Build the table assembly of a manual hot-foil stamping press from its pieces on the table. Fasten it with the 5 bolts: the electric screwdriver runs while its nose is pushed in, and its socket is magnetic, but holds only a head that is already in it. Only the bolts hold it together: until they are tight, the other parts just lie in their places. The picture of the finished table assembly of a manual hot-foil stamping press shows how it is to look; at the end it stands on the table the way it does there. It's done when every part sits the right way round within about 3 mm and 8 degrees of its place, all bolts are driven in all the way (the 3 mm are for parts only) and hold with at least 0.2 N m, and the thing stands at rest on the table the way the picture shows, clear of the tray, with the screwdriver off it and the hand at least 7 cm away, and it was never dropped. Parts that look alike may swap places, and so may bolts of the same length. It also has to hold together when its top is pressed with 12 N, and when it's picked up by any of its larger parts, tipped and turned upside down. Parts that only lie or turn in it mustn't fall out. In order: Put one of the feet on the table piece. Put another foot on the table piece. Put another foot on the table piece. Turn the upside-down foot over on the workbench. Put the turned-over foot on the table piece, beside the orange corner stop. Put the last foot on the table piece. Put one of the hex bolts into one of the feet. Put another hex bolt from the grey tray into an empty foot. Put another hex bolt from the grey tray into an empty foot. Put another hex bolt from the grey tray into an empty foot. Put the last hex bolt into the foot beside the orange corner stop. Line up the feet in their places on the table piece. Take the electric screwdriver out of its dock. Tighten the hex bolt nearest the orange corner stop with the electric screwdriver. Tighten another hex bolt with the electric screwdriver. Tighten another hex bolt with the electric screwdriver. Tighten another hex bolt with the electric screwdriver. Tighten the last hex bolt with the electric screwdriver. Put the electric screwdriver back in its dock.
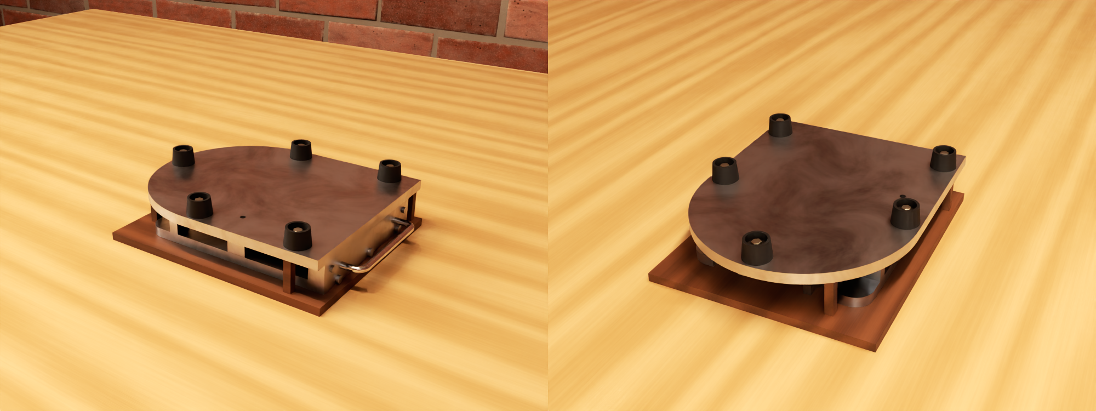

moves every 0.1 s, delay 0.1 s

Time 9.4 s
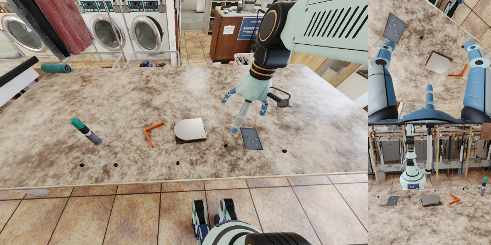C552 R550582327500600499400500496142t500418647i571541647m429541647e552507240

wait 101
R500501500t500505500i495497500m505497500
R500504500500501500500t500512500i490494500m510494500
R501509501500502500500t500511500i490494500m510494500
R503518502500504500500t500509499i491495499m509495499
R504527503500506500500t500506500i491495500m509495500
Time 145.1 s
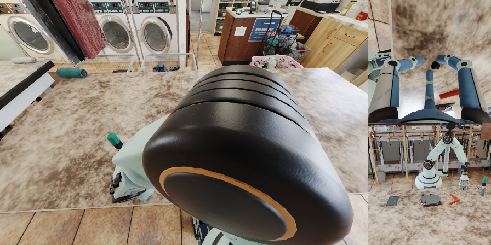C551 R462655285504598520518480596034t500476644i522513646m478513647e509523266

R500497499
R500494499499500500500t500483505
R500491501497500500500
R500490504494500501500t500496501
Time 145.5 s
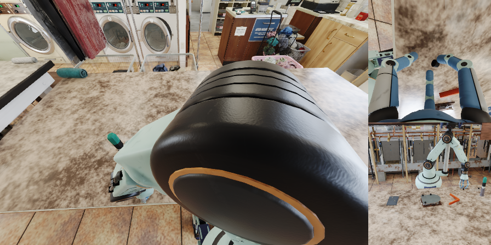C551 R463652285504598518518482597046t500459650i522513646m478513647e512521265

R501491505492500502500t500511497
R501493506491500502500t500514496
R501495505491500501500t500512497
R500497504493500501500
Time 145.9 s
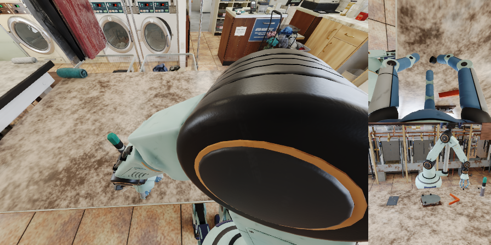C551 R463649287502600505518495598038t500471647i522513646m478513647e516520268

R500498502495500501500
R500498501t500501500
R500499501498500500500
hold
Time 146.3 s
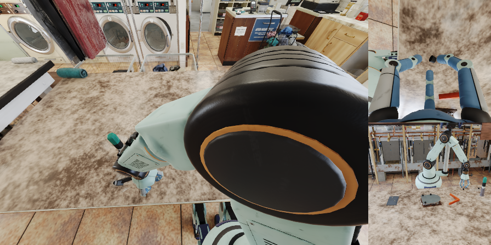C551 R463648287501600500519500598036t500474647i522513646m478513647e516520269

hold
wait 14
Rt500501500i499499500m501499500
R500500500498500501500
R500500501495501502500
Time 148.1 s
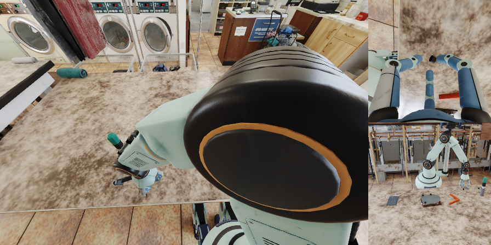C551 R463648287500600498519502598035t500474647i522513646m478513647e517520269

R501499502492501502500
R501499502488501502500
R501499503485501503500
R501499504482501504500
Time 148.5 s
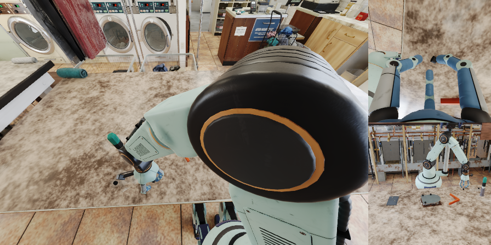C551 R463648288497598482520518596034t500475647i521512646m479512647e518522273

R501499503481501505500
R501499503482502505500
R501499503482502504500
R500499504481501504500
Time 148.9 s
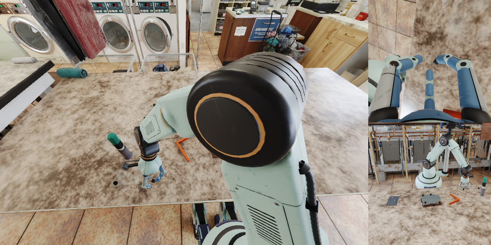C551 R463647288489589457520545587034t500475647i521512646m479512647e517527281

R500500504481501504500
R501500503482501504500
R501500503482501504500
R501500502483501504500
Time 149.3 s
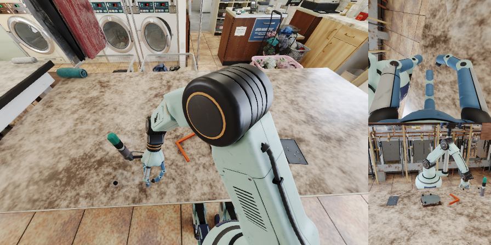C551 R463646289484574434518568571034t500475647i521512646m479512647e516535290

R501500502485501503500
R501501502488501503500
R500505502491501502500
R500508501494500501500
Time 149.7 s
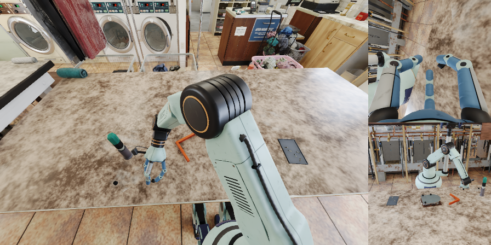C551 R463646290480560422516580558034t500475647i521512646m479512647e514543297

R500511500
R500510500499500500500
R500506500
R500504500
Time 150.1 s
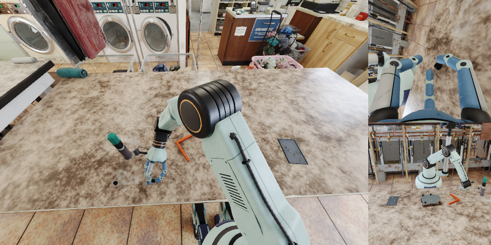C551 R463650290480557421515582555034t500475647i521512646m479512647e513546299

hold
hold
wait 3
R501501500
R501504500
